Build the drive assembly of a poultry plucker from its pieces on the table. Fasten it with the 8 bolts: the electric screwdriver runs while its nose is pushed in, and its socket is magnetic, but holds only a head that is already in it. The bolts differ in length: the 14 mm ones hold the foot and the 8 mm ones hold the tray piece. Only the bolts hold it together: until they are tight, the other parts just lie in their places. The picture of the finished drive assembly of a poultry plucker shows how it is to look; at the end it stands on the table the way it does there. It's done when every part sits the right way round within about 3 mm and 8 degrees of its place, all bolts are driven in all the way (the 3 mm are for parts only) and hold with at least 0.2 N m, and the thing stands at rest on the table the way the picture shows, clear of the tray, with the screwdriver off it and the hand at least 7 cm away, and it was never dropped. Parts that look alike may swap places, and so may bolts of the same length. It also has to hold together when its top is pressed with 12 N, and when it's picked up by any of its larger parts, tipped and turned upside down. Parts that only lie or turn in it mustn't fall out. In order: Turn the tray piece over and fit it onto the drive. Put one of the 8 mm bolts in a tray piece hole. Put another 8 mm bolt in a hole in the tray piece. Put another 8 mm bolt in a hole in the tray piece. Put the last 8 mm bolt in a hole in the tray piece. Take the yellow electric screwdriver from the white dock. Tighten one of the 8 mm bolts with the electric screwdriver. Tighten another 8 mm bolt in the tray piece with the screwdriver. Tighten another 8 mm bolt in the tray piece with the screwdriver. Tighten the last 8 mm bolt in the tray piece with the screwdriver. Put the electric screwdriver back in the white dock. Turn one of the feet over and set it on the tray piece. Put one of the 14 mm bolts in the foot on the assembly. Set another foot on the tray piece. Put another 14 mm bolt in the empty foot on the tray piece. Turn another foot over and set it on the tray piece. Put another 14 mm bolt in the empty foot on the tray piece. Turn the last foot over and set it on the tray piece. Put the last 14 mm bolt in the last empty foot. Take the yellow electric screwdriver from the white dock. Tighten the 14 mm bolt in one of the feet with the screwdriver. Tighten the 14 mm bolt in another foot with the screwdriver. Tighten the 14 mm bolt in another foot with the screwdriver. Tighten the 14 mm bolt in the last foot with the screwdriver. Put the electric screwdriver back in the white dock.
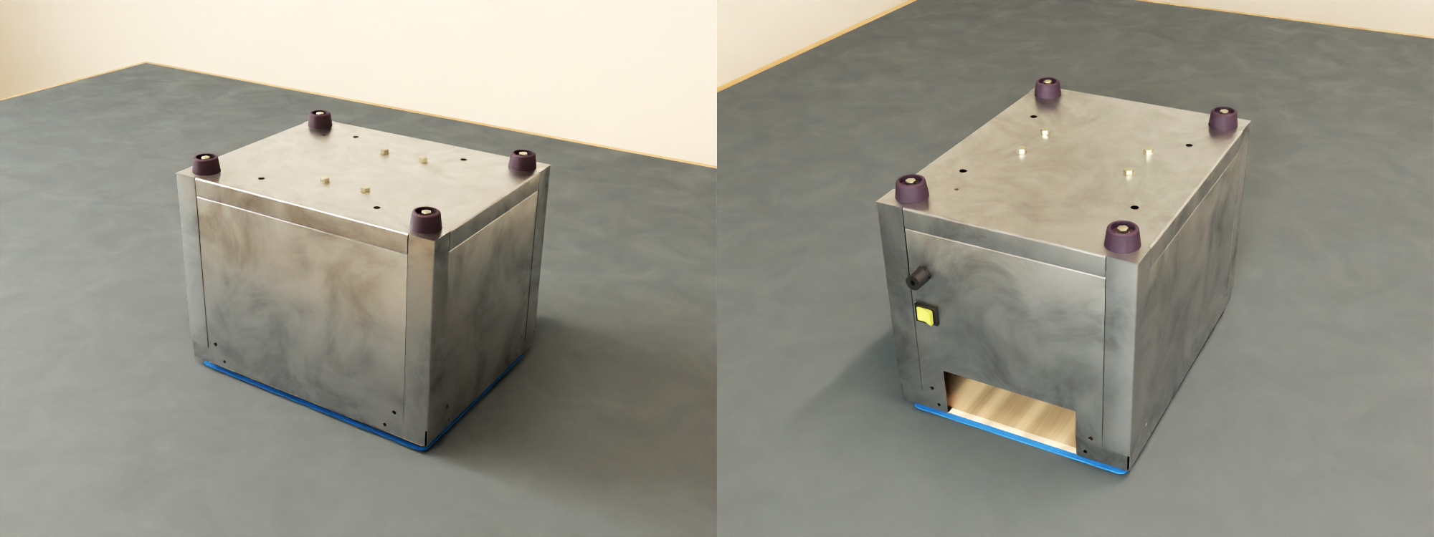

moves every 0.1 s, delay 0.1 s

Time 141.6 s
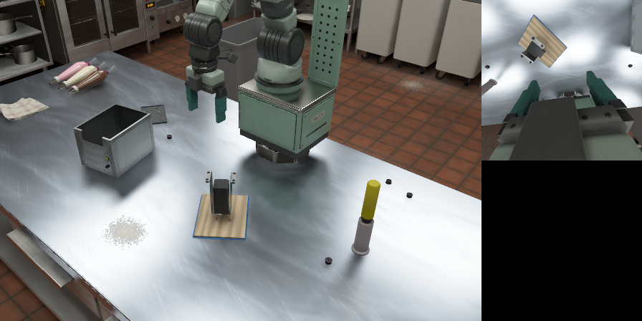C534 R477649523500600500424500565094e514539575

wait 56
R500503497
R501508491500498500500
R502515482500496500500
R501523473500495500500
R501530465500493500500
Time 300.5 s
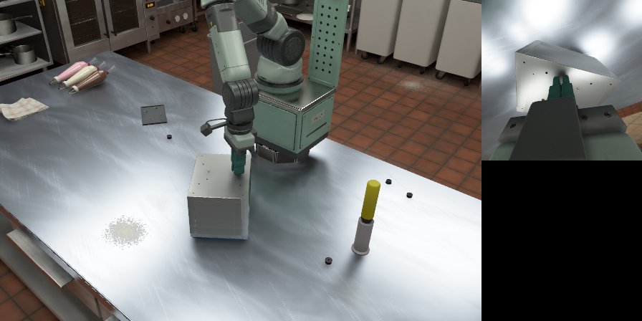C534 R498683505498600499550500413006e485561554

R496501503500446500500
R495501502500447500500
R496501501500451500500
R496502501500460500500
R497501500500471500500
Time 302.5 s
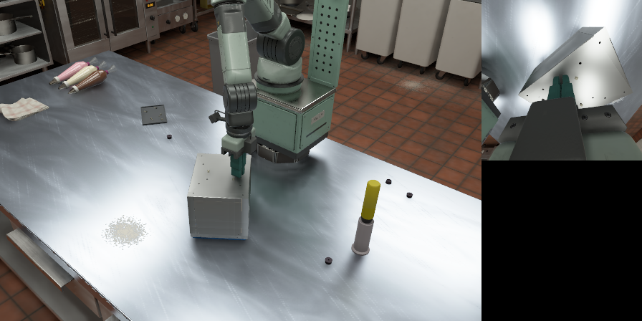C534 R499683502498600501439500421006e494559549

R495501498501555501500
R495501499500555501500
R495501500500556501500
R495502501500555500500
R495502501500555500500
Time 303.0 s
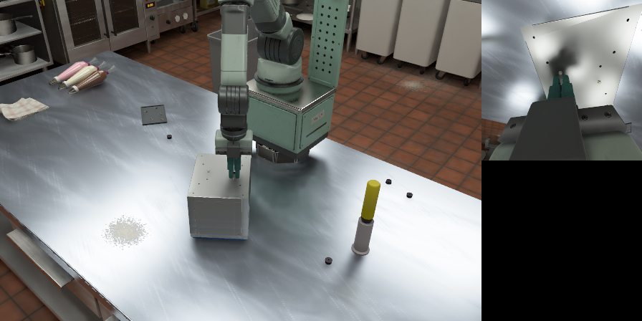C534 R496683501500600503401500512006e501558545

R496502502500555500500
R496502503500555501500
R497501504500555501500
R498501505500555500500
R499501505500554500500
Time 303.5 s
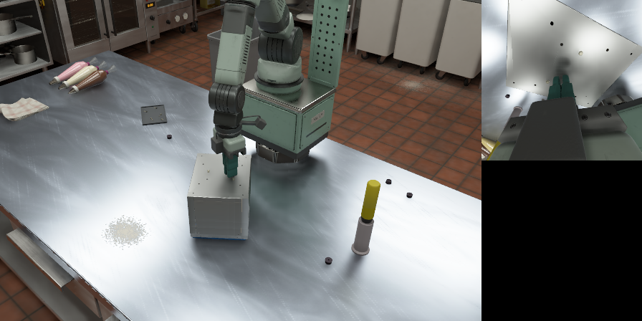C534 R494683502503600501459500591006e507556543

R501501506500556501500e513498497
R502501505501555501500
R503501505501555500500
R504502505500554500500
R505502505500556500500
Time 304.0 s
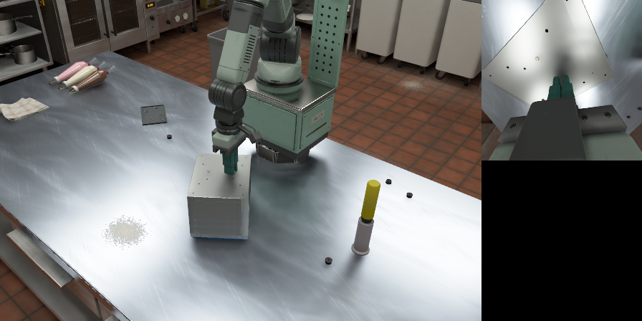C534 R494683505502600498557500582006e515555542

R505502503500556500500
R505501502500556500500
R505501501500555500500
R505502500500555499500
R505501499500553500500
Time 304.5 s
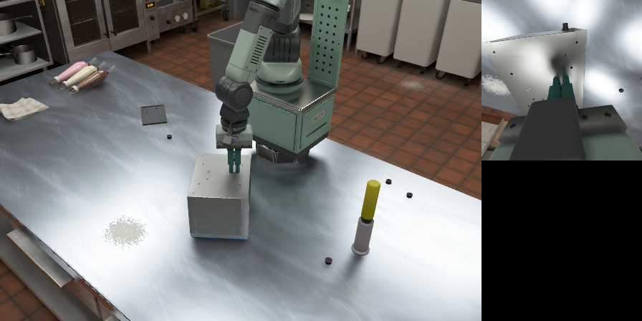C534 R496683506500600496600500492006e527556540

R505501498501550500500
R504501498501542500500
R503501498500530500500e525511491
R501500499500517500500e522510492
R500499500
